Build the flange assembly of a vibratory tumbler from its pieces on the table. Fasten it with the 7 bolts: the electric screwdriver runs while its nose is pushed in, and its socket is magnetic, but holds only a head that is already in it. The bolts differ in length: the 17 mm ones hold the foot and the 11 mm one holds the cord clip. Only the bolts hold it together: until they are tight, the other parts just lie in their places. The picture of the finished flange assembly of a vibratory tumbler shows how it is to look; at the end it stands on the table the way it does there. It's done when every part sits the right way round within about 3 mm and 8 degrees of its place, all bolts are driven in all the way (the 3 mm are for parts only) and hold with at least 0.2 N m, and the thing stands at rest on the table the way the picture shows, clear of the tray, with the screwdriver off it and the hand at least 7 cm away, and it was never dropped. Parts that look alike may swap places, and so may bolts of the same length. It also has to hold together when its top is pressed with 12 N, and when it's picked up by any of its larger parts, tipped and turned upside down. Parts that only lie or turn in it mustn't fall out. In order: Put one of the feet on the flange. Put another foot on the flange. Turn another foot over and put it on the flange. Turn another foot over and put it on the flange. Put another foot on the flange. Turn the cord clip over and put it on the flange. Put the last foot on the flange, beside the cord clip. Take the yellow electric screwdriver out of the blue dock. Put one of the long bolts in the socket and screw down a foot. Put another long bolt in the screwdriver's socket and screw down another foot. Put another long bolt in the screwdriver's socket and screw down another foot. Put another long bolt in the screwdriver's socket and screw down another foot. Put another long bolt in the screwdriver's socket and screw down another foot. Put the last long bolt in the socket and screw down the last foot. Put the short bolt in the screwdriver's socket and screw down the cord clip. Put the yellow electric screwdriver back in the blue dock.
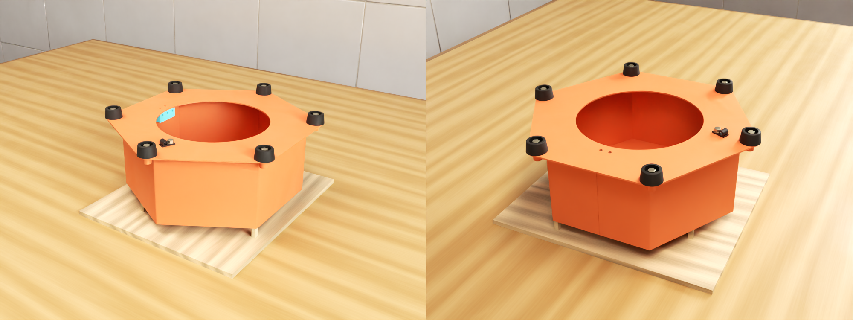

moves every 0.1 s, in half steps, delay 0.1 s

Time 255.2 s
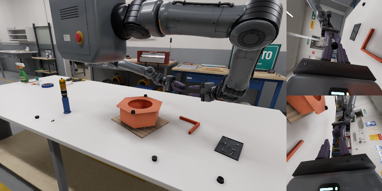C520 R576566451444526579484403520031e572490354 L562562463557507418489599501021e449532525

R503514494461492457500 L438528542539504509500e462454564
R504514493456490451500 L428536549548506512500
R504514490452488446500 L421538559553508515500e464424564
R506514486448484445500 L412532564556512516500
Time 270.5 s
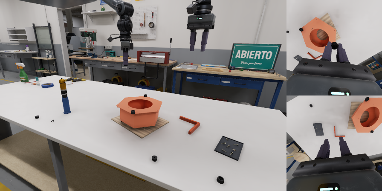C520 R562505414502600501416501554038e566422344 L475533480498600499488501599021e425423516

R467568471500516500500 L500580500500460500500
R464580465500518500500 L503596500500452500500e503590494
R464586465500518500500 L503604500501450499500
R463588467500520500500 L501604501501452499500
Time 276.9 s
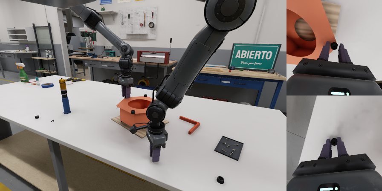C520 R519611375502600499471501596022e551481350 L477586479499600498429500571031e424470506

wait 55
R500494500 L500496500
R501480499 L499480499
R500464500504496502500 L502464490494496497505
R497452508515476507500 L514458456478486488500
R491450514528456512500 L524458421459478481500
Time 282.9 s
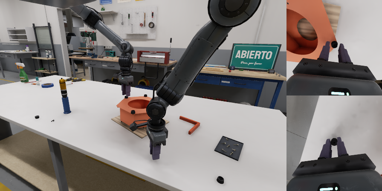C520 R519608375502600500471501596022e553478348 L477582479499600498429501570031e423468508

R490454518536448512500 L531466402448472478500
R490456521541444511500 L534470393440468477505e438536504
R488458522545442507500 L535470386435468479497
R488458522549442503500 L537468385435472482500
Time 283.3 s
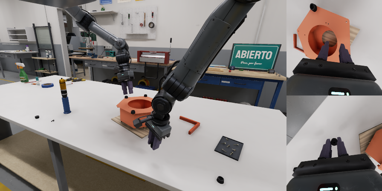C520 R518597379488597523438475575022e557468340 L483572459519591463419536547036e410473511

R487458518550444500500 L534468385432474484500
R488460520551448496500 L534466388430476487500e468562458
R488460520554450490500e489496471 L532464392430478490500
R490456521557454487500 L531462393431482491500e482576429
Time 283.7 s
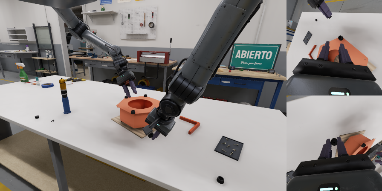C520 R516588383473583549415455529022e557464334 L491564435539560430419558506033e401485504

R490456515557458484500 L529464395432488493500e488580409
R491456517558460483500 L528468404438490496500e501572400
R490456518561464480500 L527476424455494496500
R490456518561468477500 L524488441472496497500
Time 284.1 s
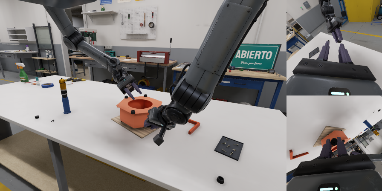C520 R514578387461561570409464480022e555465331 L497556414549518415423555468033e399501486

R490456518561472475500 L521496461487498498500
R491454517563476473500 L513500473
R491454517566482473500 L506500489
R493456515566486473500
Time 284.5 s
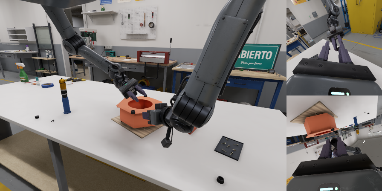C520 R512568390453532582413499450022e552471332 L502554405550506414424552460033e404505477

R491458514563492473500
R491460514559496474500
R491464514550500477500e458544491
R491472517539502483500e464532485
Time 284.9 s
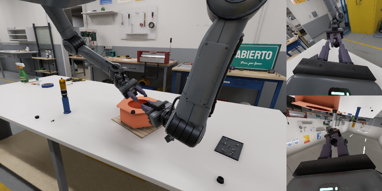C520 R509559392449502586422541453022e544482332 L502554404550507414424552460033e404505477

R491486520520500492500
R491496520506500497500
R495498513
hold
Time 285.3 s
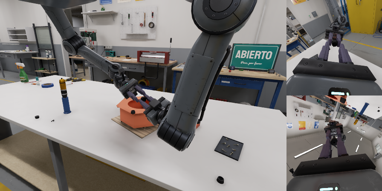C520 R507556396449490586426555462022e540486331 L502554405550507414424552460033e404506477

hold
hold
R501500501
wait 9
L503502494
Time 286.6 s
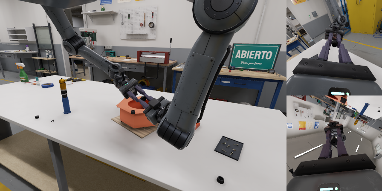C520 R507556396449491586426555462022e540486331 L502554404550507414424552460033e404506477

L507504485
L510504479
L509504483
L506504492
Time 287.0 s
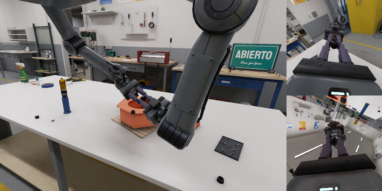C520 R507556396449491586426555462022e540486331 L504555401550507414424552460033e405506475

L504500496e505504487
L504500496
hold
hold
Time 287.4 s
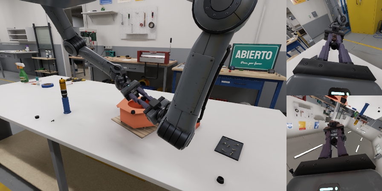C520 R507556396450491586426555462022e540486331 L504555400550507414424552460033e406507473

L500500500499500501480
hold
L501500499500500500500
hold
hold
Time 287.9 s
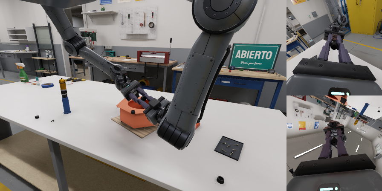C520 R507556396449491586426555462022e540486331 L504555400550506414424551460026e407507473

hold
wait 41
R499500501501500501514
R499500501501500501509
hold
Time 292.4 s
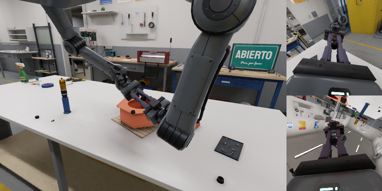C520 R507556396450490586425555462022e539486331 L504555400550507414424551460021e407507473

hold
hold
hold
hold
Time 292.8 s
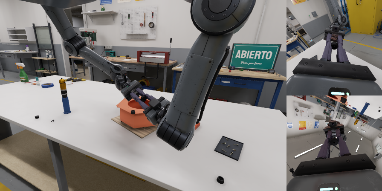C520 R507556396449490586425555462031e539486331 L504555400550506414424551460021e407507473

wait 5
R501500499
R509502486
R521506469496500498500e495490474 L499500501
R542518457479500498500 L491500511506500497500
R565534452461500493507 L484500524514502492500
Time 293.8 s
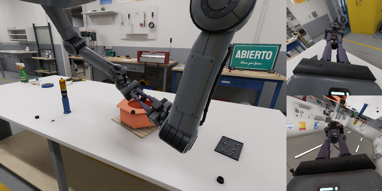C520 R509556393449491586426555462031e538485328 L504555400550506414424551460021e407507473

R576548455446502490500 L481504532530506479500
R579556455438504490500 L479508533547510469500
R579560449437508489500 L475508532556514466500
R582560444435510487500 L475506532559518466500
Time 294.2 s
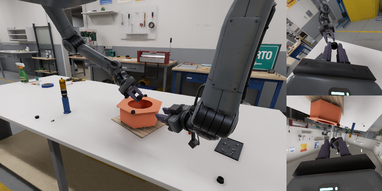C520 R525565384451526583427541445031e550469326 L500556406549519415432569476021e402504481

R582556444435512487500 L474506533559522466500e494462558
R585552444437514486500 L475506535559526466500
R588554444437516483500 L475506538557530467500
R586552443438516482500 L475508535556534469500
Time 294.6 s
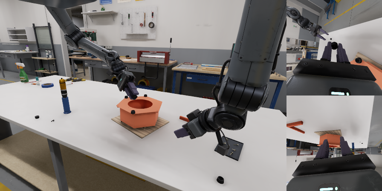C520 R545578372466571561424517438038e555455325 L493558413543547423457586528021e400497493

R589550443440518480500 L474508533556536472500
R590550444440522477500e514502526 L472506532553540474500e522456537
R588548447444522476500 L472506535551544476500
R580544454451520475500 L474506536551546479500
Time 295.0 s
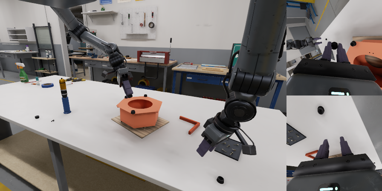C520 R564589361485595527416502446038e557452327 L486561420535568436489571570021e402488502

R562542460461516479500 L474506536551548481500e539452526
R542540474472512485500 L472506535548552484500
R521534491 L472506538546554487500
R504528499496502498500 L472506538544554491500
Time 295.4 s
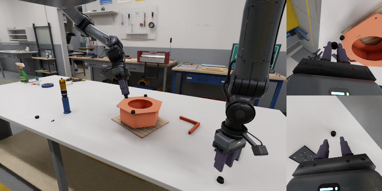C520 R575597354500600502411501454038e559459335 L480563429525585454529539588021e410477508

R499516499 L472504538543558492500e555452506
L474504539541560497500
L475510538538560499500
L475518535537560504500
